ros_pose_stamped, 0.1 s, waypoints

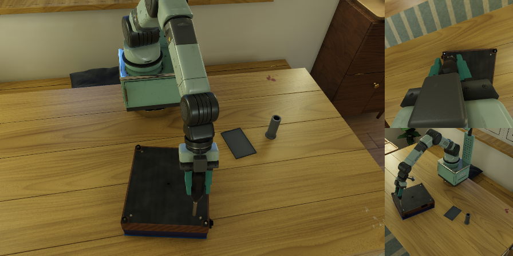R 652 56 284, 37 -4 -93, -11 -99 -1, 38. Camera 1063 -76 973, -66 17 -73, 20 98 5
pose: {position: {x: 0.6515, y: 0.0561, z: 0.2837}, orientation: {x: 0.980, y: -0.056, z: 0.189, w: 0.007}}
gripper: {position: 0.0381}

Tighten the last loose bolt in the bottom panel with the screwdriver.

pose: {position: {x: 0.6522, y: 0.0762, z: 0.2807}, orientation: {x: 0.981, y: -0.023, z: 0.192, w: -0.003}}
gripper: {position: 0.0000}
